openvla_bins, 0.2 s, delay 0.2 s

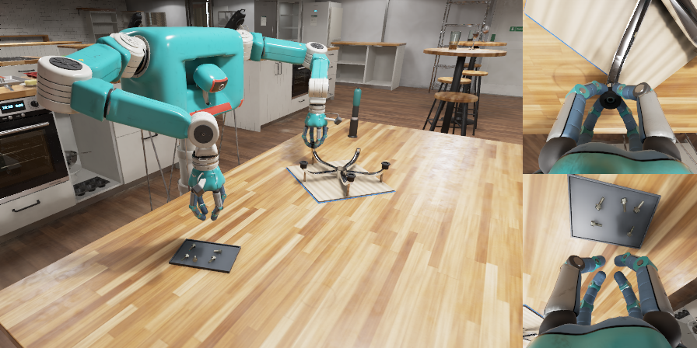R -129 97 824, 0 91 41, -68 -30 67, 22, tips 0 -18 123, 17 0 123, 0 18 123, -18 0 123. L 205 -115 1290, 0 91 41, 18 40 -90, 17, tips 0 14 122, 13 0 122, 0 -16 122, -17 0 122. Base. Camera 512, 0 -91 -41

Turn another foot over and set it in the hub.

128 128 128 128 128 128 44 128 128 128 128 128 128 128 128 128 128 128 128 129 132 129 128 129 127 4 128 128 128 128 128 128 128 128 128 128 128 128 128 128 128
